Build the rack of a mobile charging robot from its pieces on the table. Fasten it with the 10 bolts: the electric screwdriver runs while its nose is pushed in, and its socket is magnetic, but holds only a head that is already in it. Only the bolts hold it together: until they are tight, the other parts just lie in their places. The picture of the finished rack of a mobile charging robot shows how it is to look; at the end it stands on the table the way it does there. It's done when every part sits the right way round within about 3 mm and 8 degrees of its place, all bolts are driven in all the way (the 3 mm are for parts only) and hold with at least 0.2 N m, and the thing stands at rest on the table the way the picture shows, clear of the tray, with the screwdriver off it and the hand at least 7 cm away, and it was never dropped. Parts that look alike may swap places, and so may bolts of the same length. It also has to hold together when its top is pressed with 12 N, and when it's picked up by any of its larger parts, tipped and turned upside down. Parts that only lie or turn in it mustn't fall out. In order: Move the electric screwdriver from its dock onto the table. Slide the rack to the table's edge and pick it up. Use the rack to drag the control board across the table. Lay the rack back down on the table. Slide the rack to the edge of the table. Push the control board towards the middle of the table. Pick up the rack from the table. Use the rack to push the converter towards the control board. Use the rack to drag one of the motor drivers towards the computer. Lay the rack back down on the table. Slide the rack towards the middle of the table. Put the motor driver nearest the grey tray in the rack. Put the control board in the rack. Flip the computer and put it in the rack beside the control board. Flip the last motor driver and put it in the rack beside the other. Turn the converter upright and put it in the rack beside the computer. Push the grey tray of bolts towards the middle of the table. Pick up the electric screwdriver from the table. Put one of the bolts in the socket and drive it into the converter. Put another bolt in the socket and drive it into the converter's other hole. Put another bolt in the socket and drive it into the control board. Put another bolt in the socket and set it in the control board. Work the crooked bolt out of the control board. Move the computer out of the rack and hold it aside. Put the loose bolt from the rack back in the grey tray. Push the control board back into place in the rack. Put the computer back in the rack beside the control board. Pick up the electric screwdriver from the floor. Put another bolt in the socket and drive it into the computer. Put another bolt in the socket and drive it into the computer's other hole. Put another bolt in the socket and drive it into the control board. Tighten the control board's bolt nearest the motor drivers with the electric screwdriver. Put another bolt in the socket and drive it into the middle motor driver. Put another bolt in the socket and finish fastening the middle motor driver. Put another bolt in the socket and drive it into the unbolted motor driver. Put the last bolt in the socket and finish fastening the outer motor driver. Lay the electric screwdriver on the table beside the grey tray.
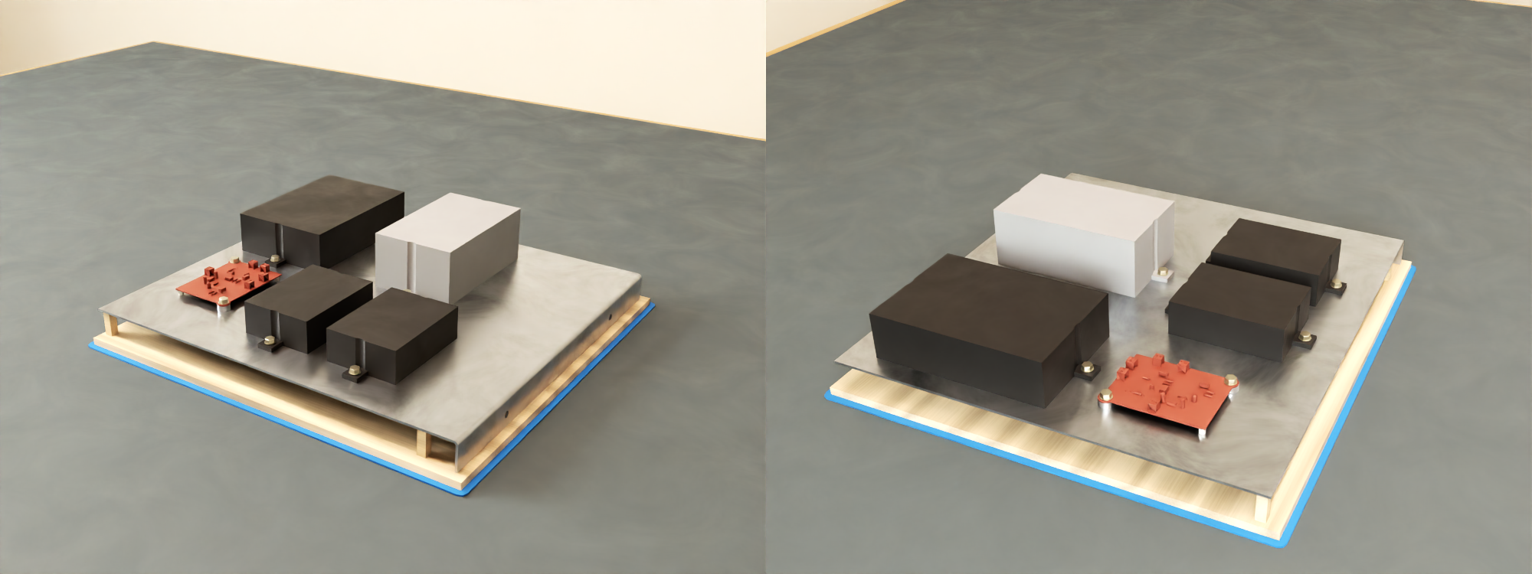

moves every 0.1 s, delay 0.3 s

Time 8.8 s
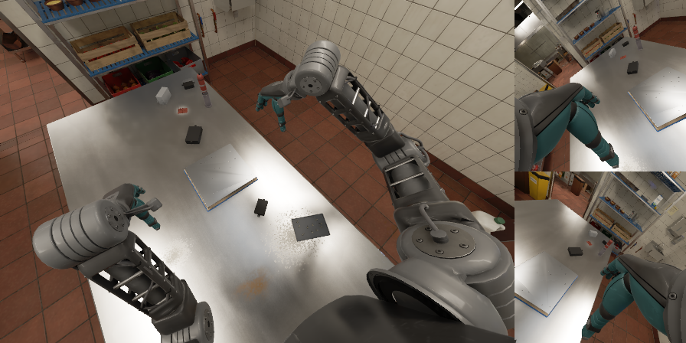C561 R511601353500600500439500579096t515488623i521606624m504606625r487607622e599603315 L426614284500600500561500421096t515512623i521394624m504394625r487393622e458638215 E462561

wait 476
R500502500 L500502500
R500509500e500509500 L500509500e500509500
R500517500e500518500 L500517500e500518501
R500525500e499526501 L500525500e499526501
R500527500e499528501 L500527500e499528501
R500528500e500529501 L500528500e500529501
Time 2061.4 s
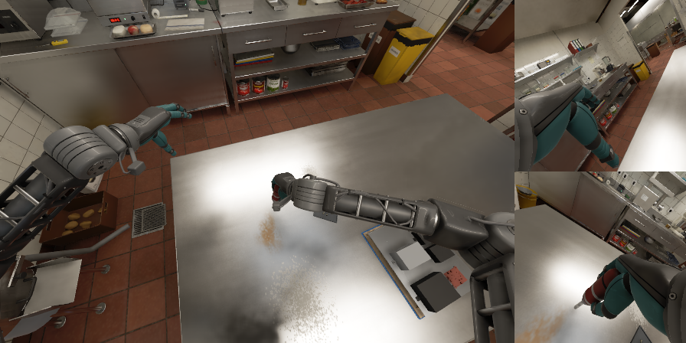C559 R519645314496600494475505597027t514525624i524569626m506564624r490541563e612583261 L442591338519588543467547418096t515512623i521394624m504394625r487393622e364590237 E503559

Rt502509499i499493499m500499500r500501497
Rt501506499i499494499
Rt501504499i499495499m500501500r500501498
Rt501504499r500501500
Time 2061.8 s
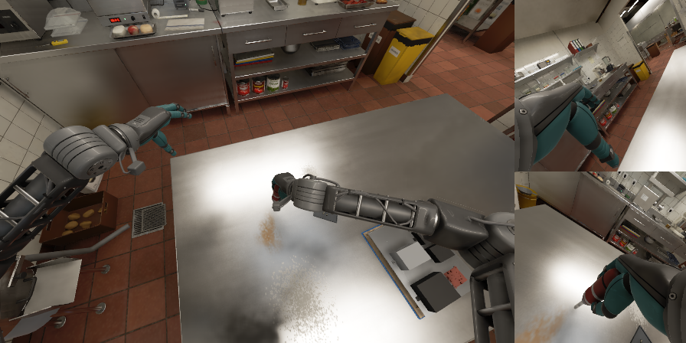C559 R519645314496600494475505597026t514525624i524569626m506563624r490541559e612583261 L442591338519588543467547418096t515512623i521394624m504394625r487393622e364590237 E503559

Rt501503499i500496499m500501500r500500501
Rt501503500r500499503
Rt501504500
Rt501506499i499495499m500499500
hold
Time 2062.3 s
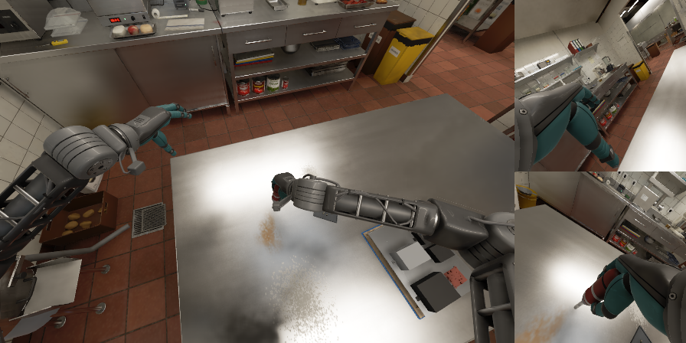C559 R519645314496600494475505597028t514524624i524569626m506565624r490542558e612583261 L442591338519588543467547418096t515512623i521394624m504394625r487393622e364590237 E503559

Rt501504499i499496499
Rt501503500m500501500
Rr500500501
Rm500499500
Rm500499500
Ri500497499
Rt501502499m500501500
Rr500500501
Ri499497500r500499502
Rt501506499i499495499m500498499
Rt501511499i499493499m500496499r500500499
Rt502515497i499491498m500494498r500500497
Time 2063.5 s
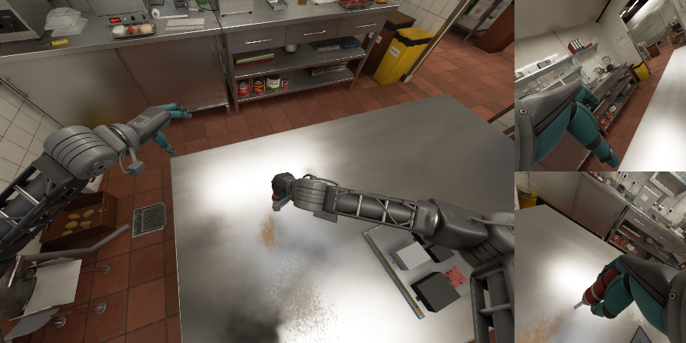C559 R519645314496600494475505597029t514523624i525569625m506565625r490541561e612583261 L442591338519588543467547418096t515512623i521394624m504394625r487393622e364590237 E503559

Rt502513497m500496499
Rt501509498i499493498m500497499r500501497
Rt501506499i499494499m500499500
Rt501505499i499495499r500501498
Rt501504499i499496499m500500501r500501500
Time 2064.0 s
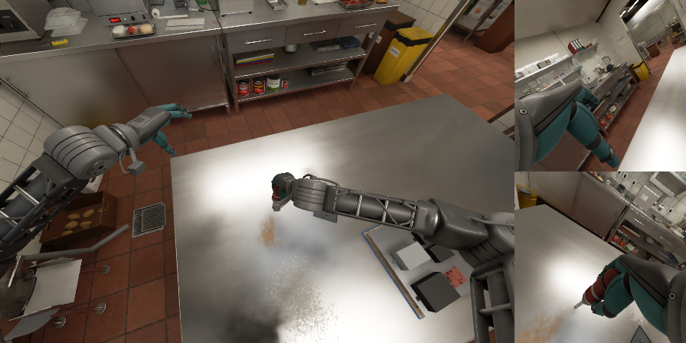C559 R519645314496600494475505597026t514525624i524569626m506563624r490541560e612583261 L442591338519588543467547418096t515512623i521394624m504394625r487393622e364590237 E503559

Rt501503499r500500502
Rt501502500r500499503
Rm500501500r500499503
Rt501502500i500497500r500499503
hold
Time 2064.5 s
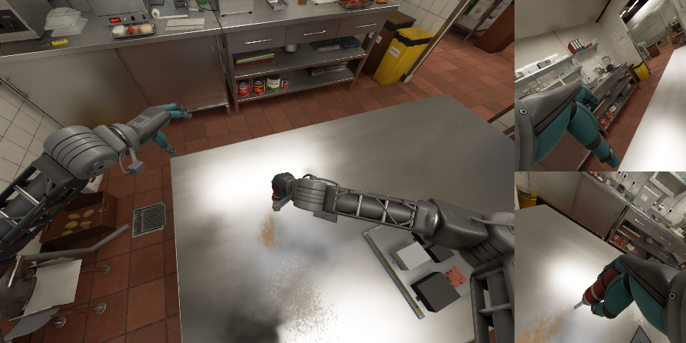C559 R519645314496600494475505597028t514524624i524569626m506564625r490542559e612583261 L442591338519588543467547418096t515512623i521394624m504394625r487393622e364590237 E503559

Rt501502500r500500502
hold
Rr500500501
hold
Rr500499501
hold
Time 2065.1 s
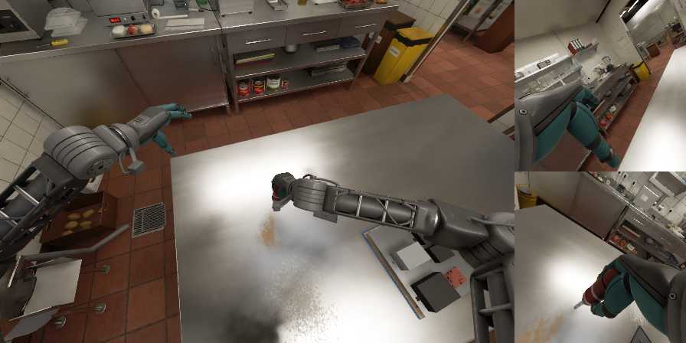C559 R519645314496600494475505597029t514523624i524569626m506565625r490541564e612583261 L442591338519588543467547418096t515512623i521394624m504394625r487393622e364590237 E503559

hold
Rt501501500
hold
hold
hold
hold
hold
hold
hold
hold
Rr500500501
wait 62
R498501499
R497501498
R496500497
Ri500498500
Rt500501500i500499500
Rt500498500i500502500m500502500
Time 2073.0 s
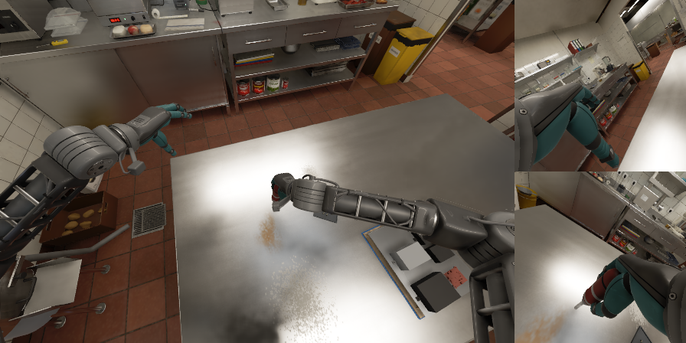C559 R518645314496600494475505597029t514523624i524569626m506565625r490540565e612583261 L442591338519588543467547418096t515512623i521394624m504394625r487393622e364590237 E503559

Rt500497500i500502500m500503500
hold
hold
R500500500
hold
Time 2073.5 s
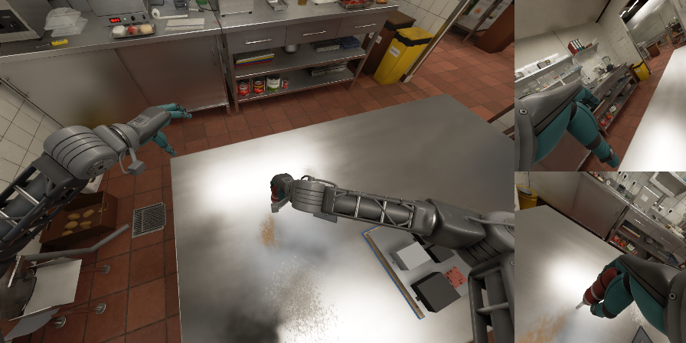C559 R517645313496600494475505597032t514522625i525571626m506567625r490540565e612583261 L442591338519588543467547418096t515512623i521394624m504394625r487393622e364590237 E503559

R499500500i500501500
R498500500
R497500499501500499500t500499500m500501500
R496500498501500498500
R495499498501500497500t500499500i500501500
R494499498501500497500t500499500
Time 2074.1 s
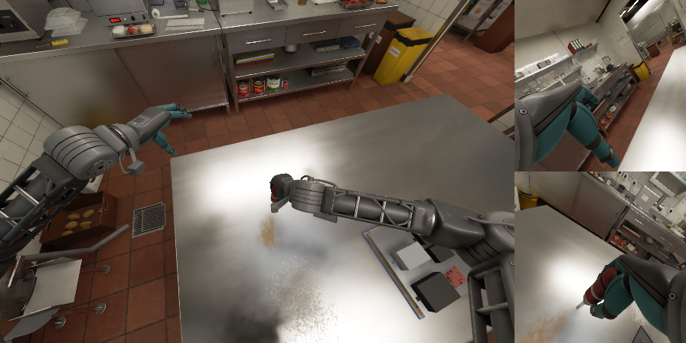C559 R517645313496600494475505597035t514520624i525572626m506568625r490540565e611583262 L442591338519588543467547418096t515512623i521394624m504394625r487393622e364590237 E503559

R495499499501500497500
Rt501502500i499500499m500503500
R499499500
Rr500500501
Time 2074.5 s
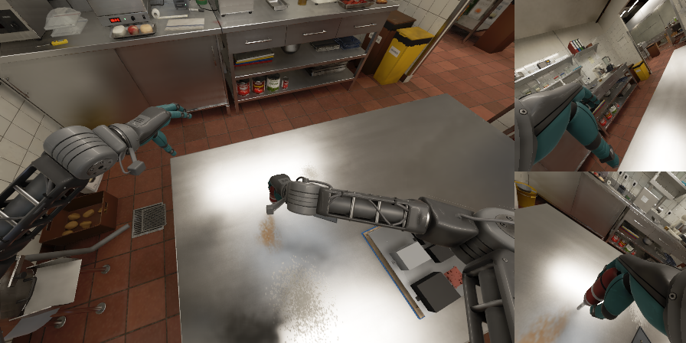C559 R515644313499600495475504597036t514519624i525573626m507569625r490540565e609583264 L442591338519588543467547418096t515512623i521394624m504394625r487393622e364590237 E503559

Ri500499500
hold
hold
hold
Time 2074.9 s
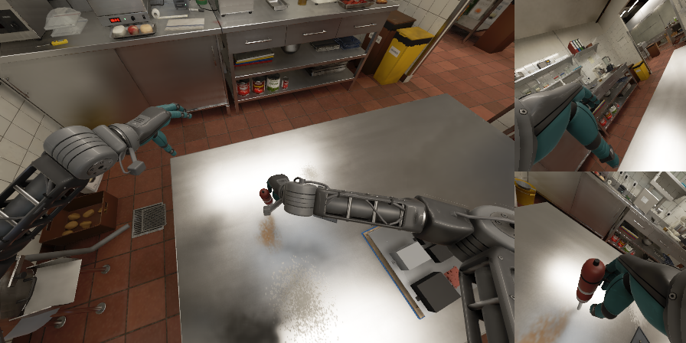C559 R515644312501600496475504597036t514521624i524573625m507572625r490540565e608583264 L442591338519588543467547418096t515512623i521394624m504394625r487393622e364590237 E503559

hold
hold
hold
hold
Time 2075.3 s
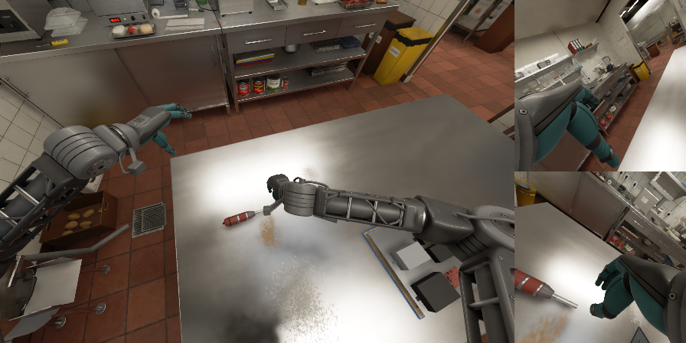C559 R515644312501600496475504597036t514521624i524572626m507572625r490540566e608583264 L442591338519588543467547418096t515512623i521394624m504394625r487393622e364590237 E503559

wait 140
Rt501499500i500501500m500501500
R493500498
R484501494501499500500t500497500i500503500m500503500
R471502489t500497500i500504500m500504500
R461502485501498500500i500503500e471506517
R454502483501498501500t500495500i500505500m500505500
R452502482502498501500t500497500i500502500m500502500
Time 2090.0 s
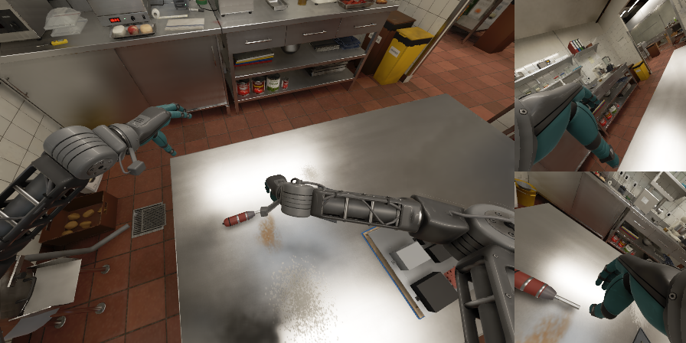C559 R512644311501600496475504597038t515520624i524573626m507573625r490540566e606584266 L442591338519588543467547418096t515512623i521394624m504394625r487393622e364590237 E503559

R452503481502498500500t500493500i500506500m500506500e458509516
R452504481502498500500t500497500i500503500m500502500
R456510484502498500500t500494500i500506500m500506500
R463517486e465512506
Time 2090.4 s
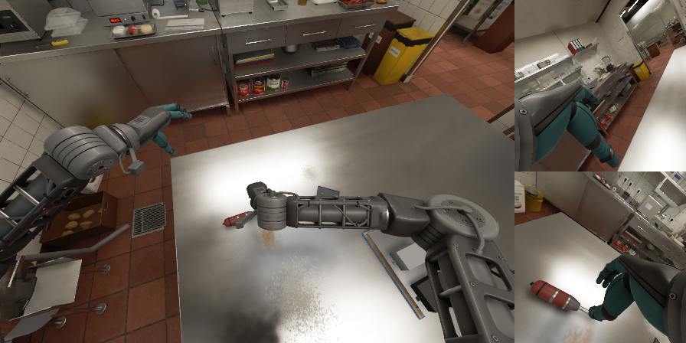C559 R495648304500600498473502596048t515515624i524578626m507579625r490540566e593590271 L443593338519588543466547418096t515512623i521394624m504394625r487393622e364593238 E503559

R477521490
R490521496
R499515499500499501500
R500506500
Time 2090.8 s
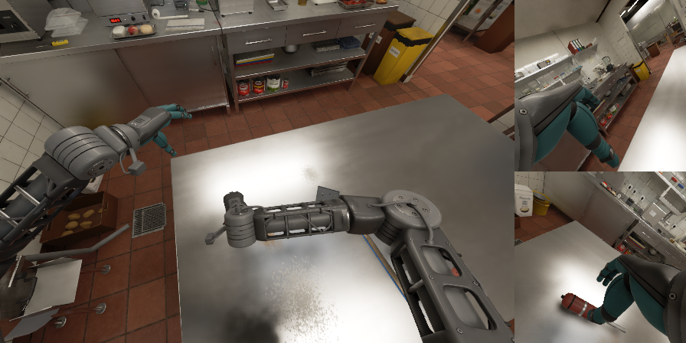C559 R477652297500600500471500596059t515510625i524584626m507584625r490540566e576595275 L443594337519588542466547418096t515512623i521394624m504394625r487393622e364593238 E503559

hold
hold
hold
hold
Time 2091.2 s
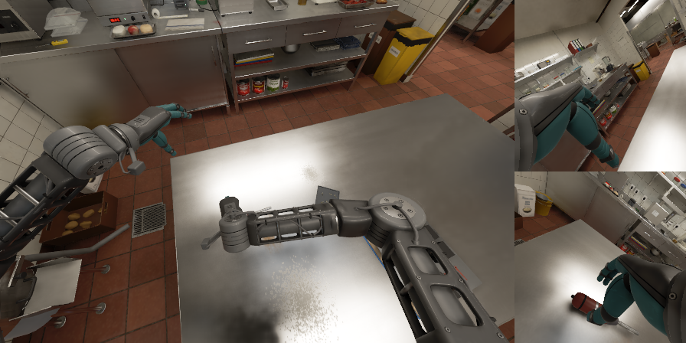C559 R474655297499600501469499595061t515509625i524585626m507585625r490540566e573595276 L442591338519588543467547418096t515512623i521394624m504394625r487393622e364590237 E503559

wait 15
R500501500
R500507500
R500516500500499500500
R500522499
R500523499500498500500e498507497
R500522500
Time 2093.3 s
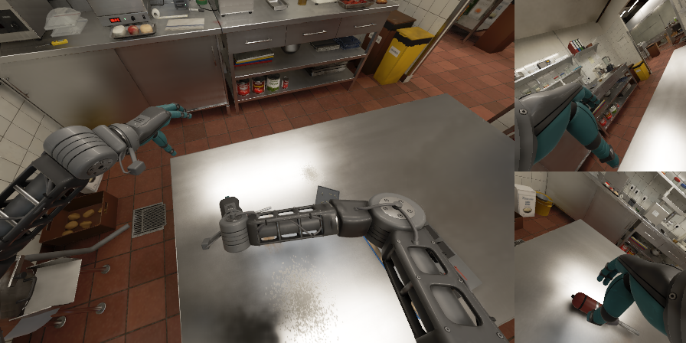C559 R474656297499600501469499595061t515509625i524585626m507585625r490540566e573595276 L442591338519588543467547418096t515512623i521394624m504394625r487393622e364590237 E503559

R500520500
R500517500
R500515500
R500511500
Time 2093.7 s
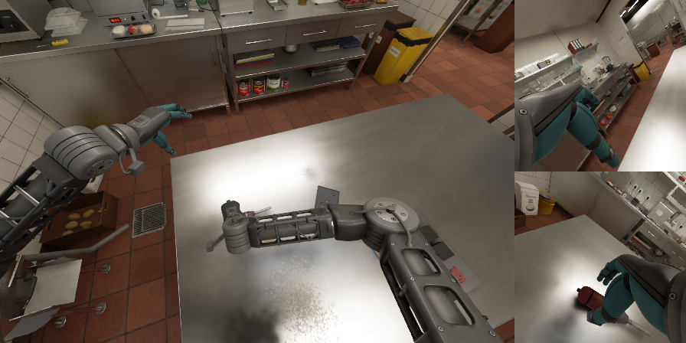C559 R474668296500600501468499595061t515509625i524585626m507585625r490540566e573601273 L443593338519588542466547418096t515512623i521394624m504394625r487393622e364593238 E503559

hold
hold
Rt500505500i500497500m500496500
Rt500506500i500495500m500495500
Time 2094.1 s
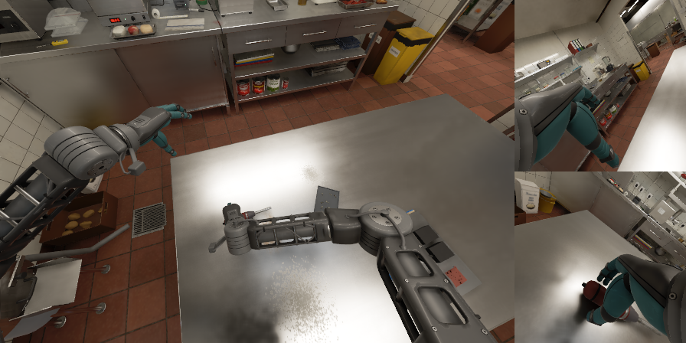C559 R474674296500600500468499595061t515509625i524585626m507585625r490540566e572605272 L443594337519588542466547418096t515512623i521394624m504394625r487393622e364593238 E503559

Rm500495500
Rt500504500i500495500m500495500
Rt500504500i500495500m500495500
Ri500495500m500495500
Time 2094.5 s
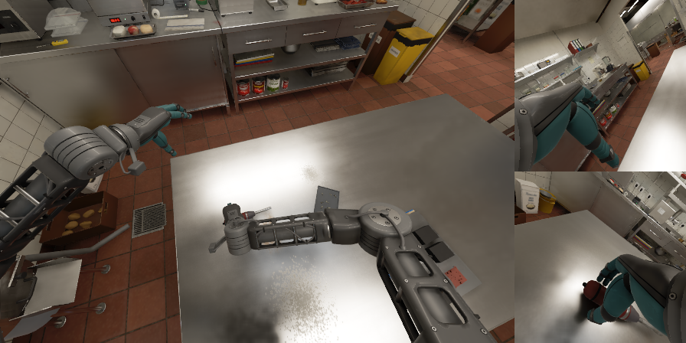C559 R474675296499600501468499595055t515512625i524582626m507582625r490540566e572605272 L443594338519588542466547418096t515512623i521394624m504394625r487393622e364593237 E503559

Rt500504500i500494500m500495500
Rt500504500i500494500m500495500
Rt500504500i500494500m500495500
Rt500504500i500494500m500494500
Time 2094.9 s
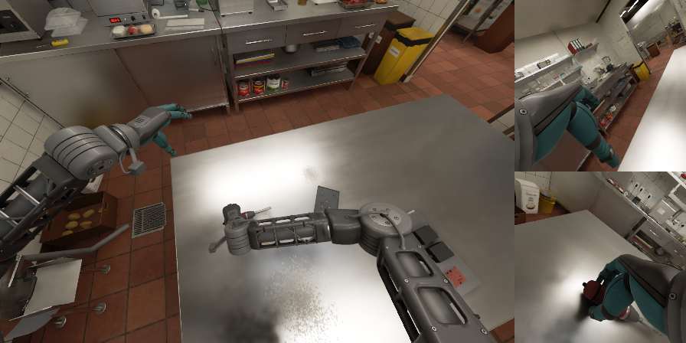C559 R474674296499600501468499595044t515517625i524576626m507576625r490540566e572605272 L443594338519588542466547418096t515512623i521394624m504394625r487393622e364593237 E503559

Rt500505500i500494500m500495500
Rt500500499i500497500m500494500
Rt500504499m500498499
Rt501509498i499496498m500497498r500500498
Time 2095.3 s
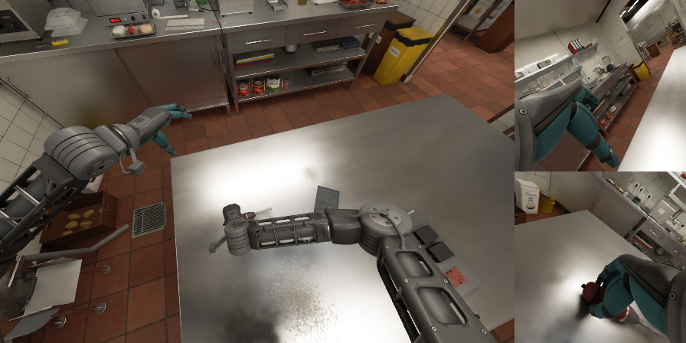C559 R474674296499600501468499595034t515521625i524569626m507569626r490540566e572605272 L443594337519588542466547418096t515512623i521394624m504394625r487393622e364593237 E503559

Rt501515497i499494498m499496497r500500497
Rt501515497i499493498m499494498
Rr500500497
Rr500500497
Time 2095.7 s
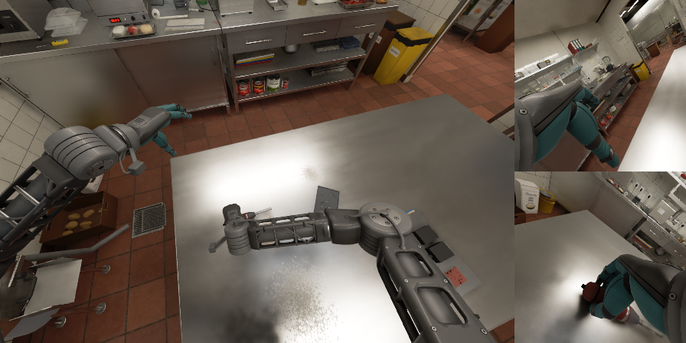C559 R474675296499600501468499595031t515521624i524567625m507567625r490540565e572605272 L443594337519588542466547418096t515512623i521394624m504394625r487393622e364593237 E503559

hold
Rr500501497
hold
Rr500501497
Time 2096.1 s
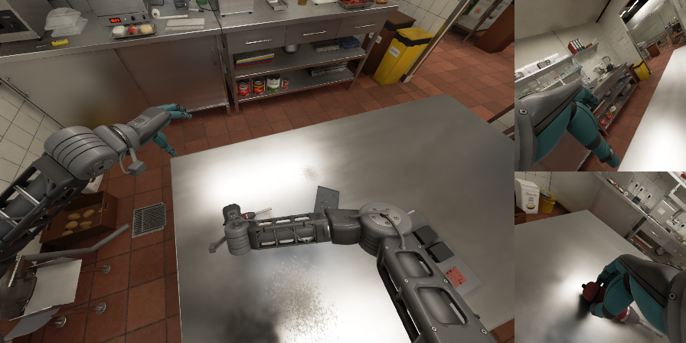C559 R474675296499600500468499595030t515522624i524567625m506567625r490540561e572605272 L443594338519588542466547418096t515512623i521394624m504394625r487393622e364593238 E503559

hold
Rr500501498
hold
Rr500501499
R501496500r500501499
